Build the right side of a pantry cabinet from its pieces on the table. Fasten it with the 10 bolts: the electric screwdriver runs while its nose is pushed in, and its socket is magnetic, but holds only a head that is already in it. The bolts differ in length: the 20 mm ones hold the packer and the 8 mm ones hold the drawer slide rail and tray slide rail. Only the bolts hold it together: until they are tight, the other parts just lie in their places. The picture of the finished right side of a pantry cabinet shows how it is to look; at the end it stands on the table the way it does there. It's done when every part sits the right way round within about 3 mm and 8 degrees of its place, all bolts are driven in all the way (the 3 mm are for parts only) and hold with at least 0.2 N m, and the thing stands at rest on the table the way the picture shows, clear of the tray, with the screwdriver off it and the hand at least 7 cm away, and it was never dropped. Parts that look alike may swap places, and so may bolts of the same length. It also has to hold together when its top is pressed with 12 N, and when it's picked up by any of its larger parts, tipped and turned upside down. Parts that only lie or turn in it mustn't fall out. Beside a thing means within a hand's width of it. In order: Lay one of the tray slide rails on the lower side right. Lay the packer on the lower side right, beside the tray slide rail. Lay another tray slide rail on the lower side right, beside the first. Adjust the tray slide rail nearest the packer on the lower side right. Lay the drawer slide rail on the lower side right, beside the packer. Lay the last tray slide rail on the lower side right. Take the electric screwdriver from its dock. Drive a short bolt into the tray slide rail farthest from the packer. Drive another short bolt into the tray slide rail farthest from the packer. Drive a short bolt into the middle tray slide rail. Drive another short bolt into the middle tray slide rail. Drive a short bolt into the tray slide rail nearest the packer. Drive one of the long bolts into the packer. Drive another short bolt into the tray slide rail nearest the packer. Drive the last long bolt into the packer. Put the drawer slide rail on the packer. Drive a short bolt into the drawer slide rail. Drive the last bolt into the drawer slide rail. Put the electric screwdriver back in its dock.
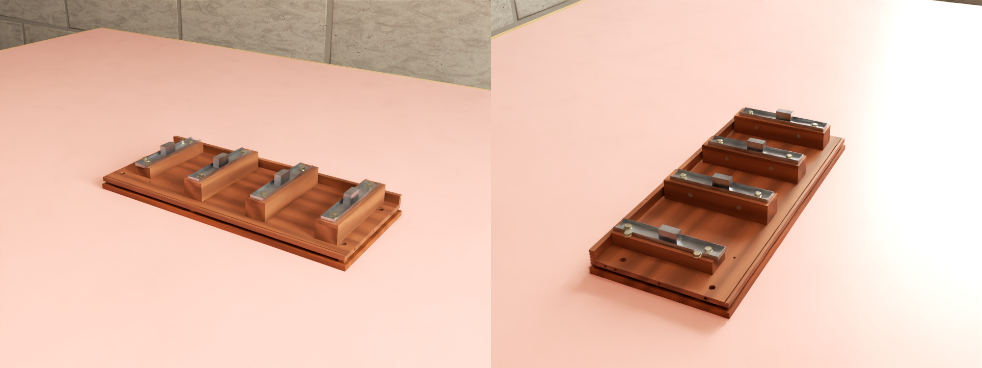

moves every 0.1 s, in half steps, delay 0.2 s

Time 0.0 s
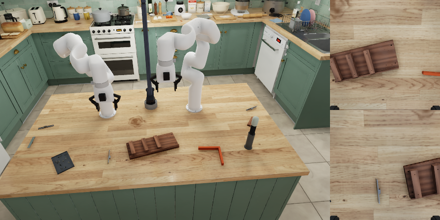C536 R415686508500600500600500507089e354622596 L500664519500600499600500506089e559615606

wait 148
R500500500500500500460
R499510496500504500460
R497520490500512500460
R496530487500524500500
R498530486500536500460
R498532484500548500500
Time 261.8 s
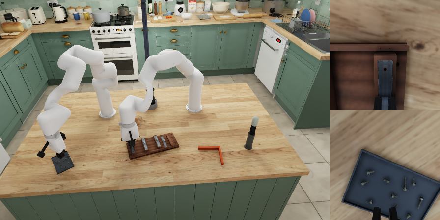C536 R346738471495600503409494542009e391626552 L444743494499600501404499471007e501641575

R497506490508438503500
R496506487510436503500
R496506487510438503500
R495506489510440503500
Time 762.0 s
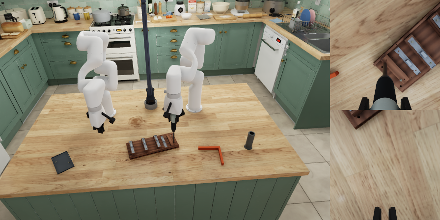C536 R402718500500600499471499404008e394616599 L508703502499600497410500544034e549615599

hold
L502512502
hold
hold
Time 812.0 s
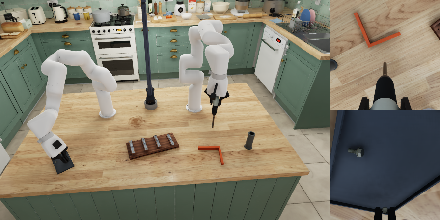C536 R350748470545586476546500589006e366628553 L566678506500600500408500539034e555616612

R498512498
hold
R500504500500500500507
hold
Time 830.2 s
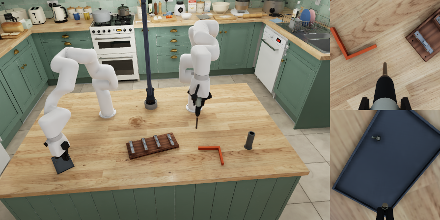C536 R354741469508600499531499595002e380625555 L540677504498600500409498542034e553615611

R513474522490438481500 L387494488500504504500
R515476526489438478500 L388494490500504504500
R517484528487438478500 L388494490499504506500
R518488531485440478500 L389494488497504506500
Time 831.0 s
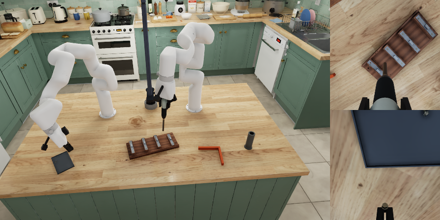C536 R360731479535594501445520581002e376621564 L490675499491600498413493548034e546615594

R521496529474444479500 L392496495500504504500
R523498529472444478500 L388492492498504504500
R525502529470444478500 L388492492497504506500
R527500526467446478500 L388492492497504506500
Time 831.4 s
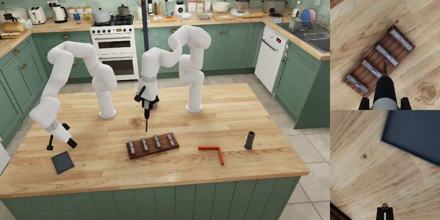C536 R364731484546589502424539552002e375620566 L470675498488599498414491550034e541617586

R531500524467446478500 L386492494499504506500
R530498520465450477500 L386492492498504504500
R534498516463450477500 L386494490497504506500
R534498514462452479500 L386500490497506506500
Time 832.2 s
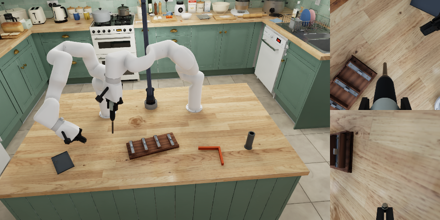C536 R376730493568573504432565466002e373620566 L424674495483598497418487555034e516636563

R538498501455458476500 L490526497
R538500499452460478500 L500514500
R539498497448462477500
R536500499448464477500 L500496500
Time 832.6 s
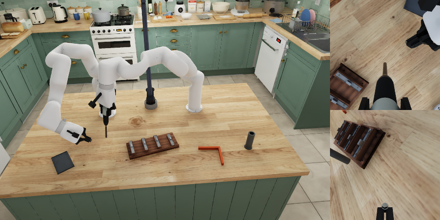C536 R385730493579561505463554424002e370622563 L416682494481598497418486555034e511641561

R536502499448466477500
R537504497450470478500
R537506497454474480500
R531514498462480483500
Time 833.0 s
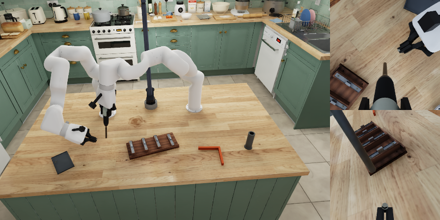C536 R393730493586550506492526404002e367625559 L416682494481598497418486555034e511641561

R524520499473488489500
R518524500485494492500
R520520502
R526514503
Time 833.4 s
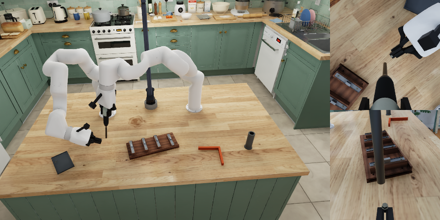C536 R399733493590542506505502400002e364628556 L416682494481598497418486555034e511641561

R526506501
R516502500
hold
hold
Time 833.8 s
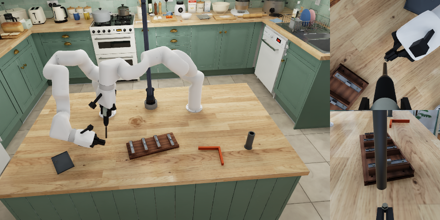C536 R403736493591541506506501400002e365628555 L416682494481598497418486555034e511641561

hold
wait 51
R500498502
R501494504
R501492506
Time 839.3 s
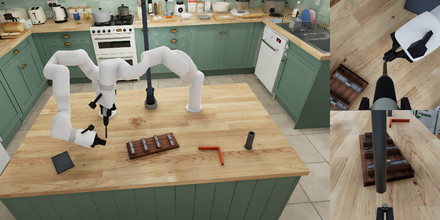C536 R404736493591542506506501400002e365628555 L416682494481598497418486555034e511641561

R503490504
R502490502
R502488500
R502488500
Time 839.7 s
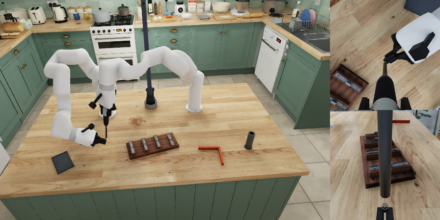C536 R404734494591542506506501400002e366627556 L416682494481598497418486555034e511641561

R502488500
R502492500
R502496500
hold
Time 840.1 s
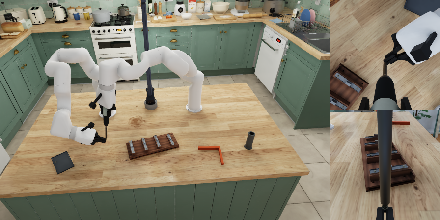C536 R405732494591542506506501400002e367626558 L416682494481598497418486555034e511641561

R500496498
R500496498
R500496498
R500498502
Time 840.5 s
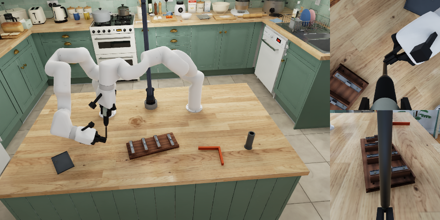C536 R405731494591542506506501400002e367625558 L416682494481598497418486555034e511641561

R500496502
hold
L500498500
R500500500
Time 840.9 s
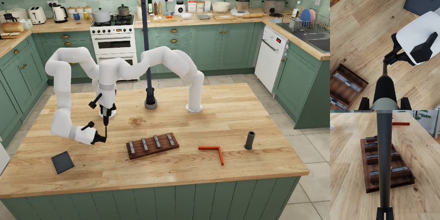C536 R405731494591542506506501400002e368625558 L416682494481598497418486555034e511641561

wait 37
L500500500
L500500500502488500500
L500500500504472500500
L500500500506462499500
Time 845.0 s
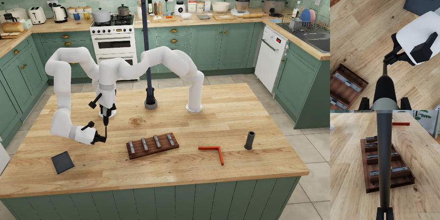C536 R405731494591542506506501400002e368625558 L416682494481598497417485553034e511641561

L500496500506460499500
R500500500 L500496500506460501500
L500496500508458501500
L500498502508460501500
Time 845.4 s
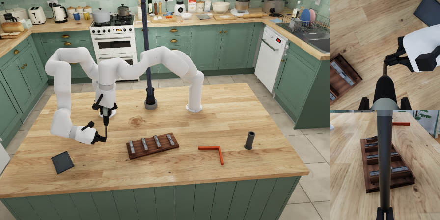C536 R405731494591542506506501400002e368625558 L416682494482598496406484531034e510642562

L498498502506460499500
L500498502506460501500
L500498500508460501500
L502498498508460501500
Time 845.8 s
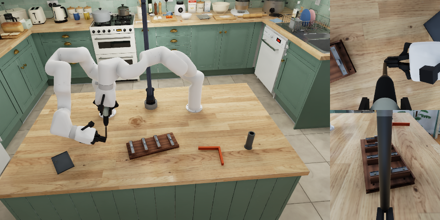C536 R405731494591542506506501400002e368625558 L416682494483598496401483502034e509642562

L500498500508462499500
L500496502506462499500
L500498500508460501500
L500496500508460501500
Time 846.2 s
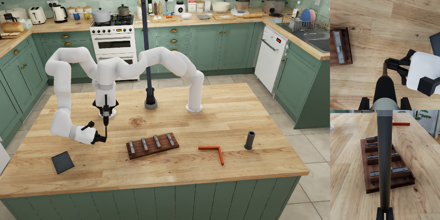C536 R405731494591542506506501400002e368625558 L417682494484599497406483470034e507644562

L500498500508460501500
L500498502506460501500
L500496502506462501500
L500496500502486500500
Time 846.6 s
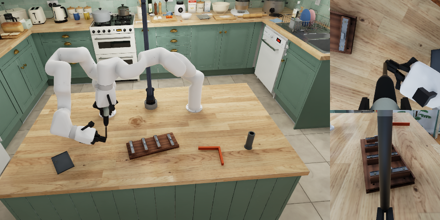C536 R405731494591542506506501400002e368625558 L417682494484599497419485444034e507644562

L500498500498516500500
L500498500498524502500
L500500500
hold
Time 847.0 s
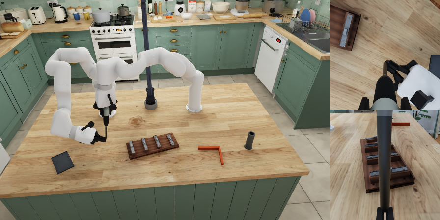C536 R405731494591542506506501400002e368625558 L417682494484599497418485445034e506645562

hold
hold
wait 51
R500500500500500500514
R500500500500500500505
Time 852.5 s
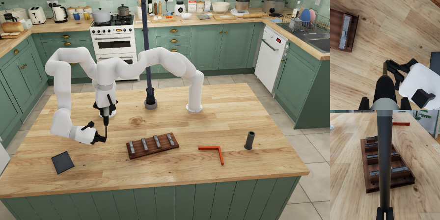C536 R405731494591542506506501400002e368625558 L417682494484599497417485446034e507644562

hold
hold
R500502500
hold
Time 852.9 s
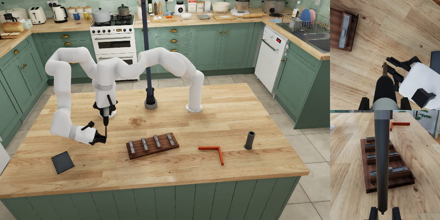C536 R405731494591542506506501400011e368625558 L417683494484599498417485446034e507644562

L500496500498500500500
hold
hold
hold
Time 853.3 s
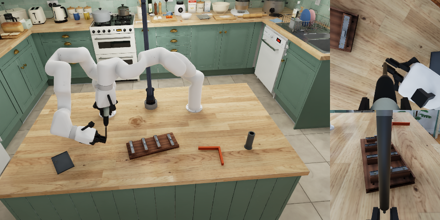C536 R405731494591542506506501400011e367625558 L417682494484599497417485446034e507644562

R498500500 L502496500
R486502498 L502482500
R474502497498500502500 L508464501
R464496496495498505500 L526456503500500498500
R463490491489496509500 L550462504
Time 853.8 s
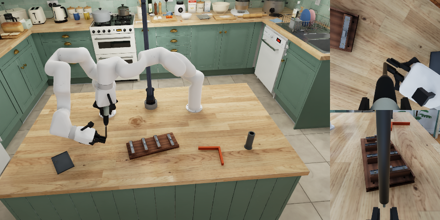C536 R402731494591542506506501400011e367626558 L417679494484599497417485446034e506645562

R446490483482496518500 L578476504500500496500
R432498479472492527500 L598488506500500496500
R425498474465488538500 L610504506501500494500
R424502476460484543500 L614512504501500492500
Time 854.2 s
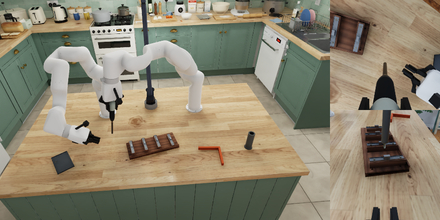C536 R392730491585553503510489401011e368624561 L431674495486599497417487446034e517632568

R424502476460480547500 L614516506501500492500
R424506478460478549500 L612516510501500494500
R424504476461478552500 L612514508501500494500
R422502476465476552500 L612512504501500492500
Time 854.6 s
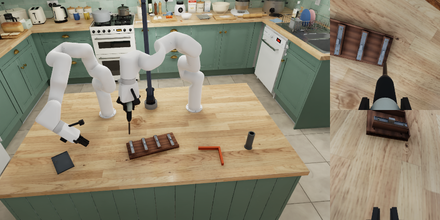C536 R376731486564576494530468410011e372620567 L454677497491600497416491446034e531622578

R422504476467474554500 L612514506501500492500
R422504476469472555500e509492523 L608512507501500494500
R424506478473472555500e491496521 L612516508501498494500
R420506476477472558500e484498518 L612520506501500492500
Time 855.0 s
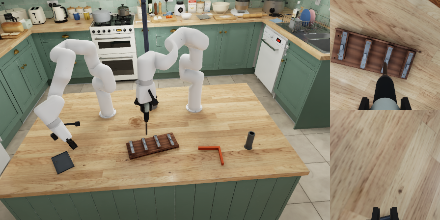C536 R360731481536592483557464426011e376618572 L477681498495600497416495446034e541617588

R422508476479470556500 L606526505501500492500
R424514476481470554500 L600534504501500494500
R424524480486474551500 L582546504500500496500
R435538484489480543500 L556552505500500496500
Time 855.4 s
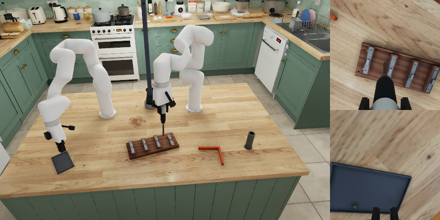C536 R343733476503596473582482445011e372618573 L499686499500600498416499446034e548615596

R453554486492486531500 L528550505
R473564491496490520500 L512538501
R493558495 L500518500
R496544500
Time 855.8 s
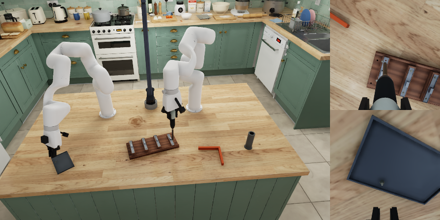C536 R333742473485593467590499456011e366622566 L507696500502600498416500446034e549615597

R502524498 L498498500
hold
hold
hold
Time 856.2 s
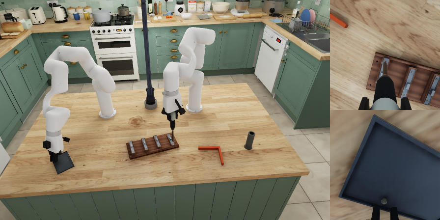C536 R333748473484593466590500456011e365625561 L507697500502600498416500446034e549615597

hold
R500500500
hold
hold
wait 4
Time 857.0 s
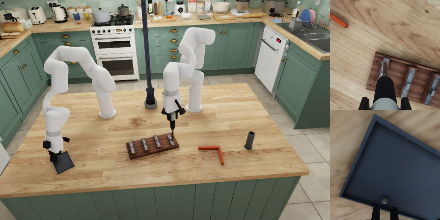C536 R333748473484593466590500456011e365625561 L507697500502600498416500446034e549615597

hold
hold
hold
hold
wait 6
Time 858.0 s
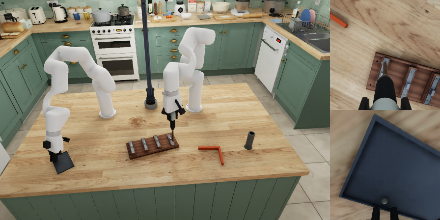C536 R333748473484593466590500456011e365625561 L507697500502600498416500446034e549615597

hold
hold
hold
hold
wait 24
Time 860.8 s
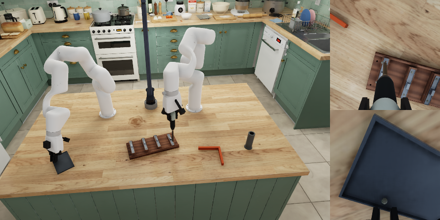C536 R333748473484593466590500456011e365625561 L507697500502600498416500446034e549615597

hold
hold
hold
hold
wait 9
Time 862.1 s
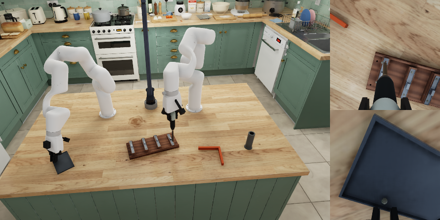C536 R333748473484593466590500456011e365625561 L507697500502600498416500446034e549615597

hold
hold
hold
hold
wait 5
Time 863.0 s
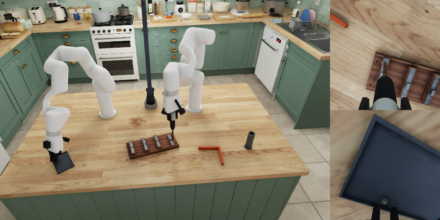C536 R333748473484593466590500456011e365625561 L507697500502600498416500446034e549615597

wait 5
L500500500
L498506498
L498510498
L498512500
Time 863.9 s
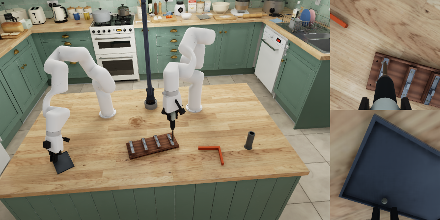C536 R333748473484593466590500456011e365625561 L507697500502600498416500446034e549615597

L498510498
L500510498
L500510500
L502506500
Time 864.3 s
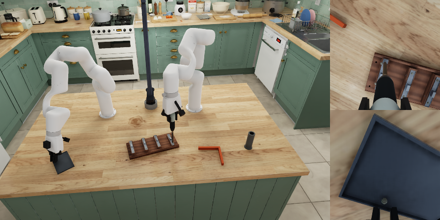C536 R333748473484593466590500456011e365625561 L506700499502600498416500446034e548615596

L500504500
L500502500
L500502500
hold
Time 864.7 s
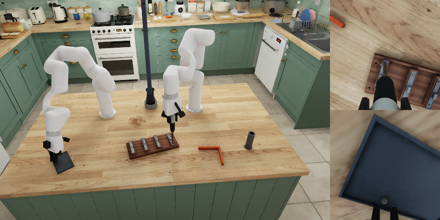C536 R333748473484593466590500456011e365625561 L507702499502600498416500446034e548615596

L500498500
hold
hold
hold
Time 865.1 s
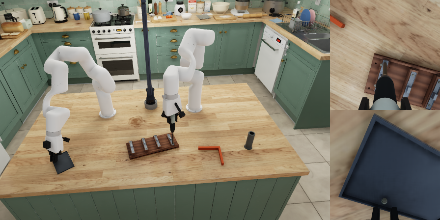C536 R333748473484593466590500456011e365625561 L507702499502600498416500446034e548615596

hold
hold
hold
hold
hold
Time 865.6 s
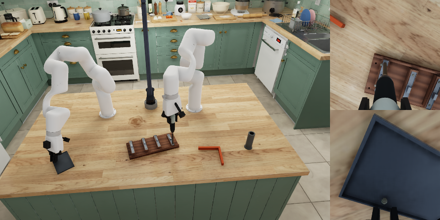C536 R333748473484593466590500456011e365625561 L507702499502600498416500446034e548615596

hold
hold
hold
hold
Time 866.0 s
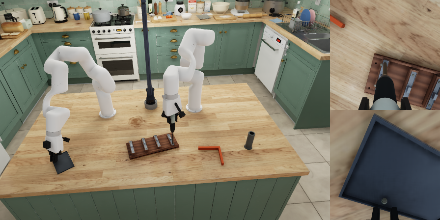C536 R333748473484593466590500456011e365625561 L507702499502600498416500446034e548615596

hold
hold
hold
hold
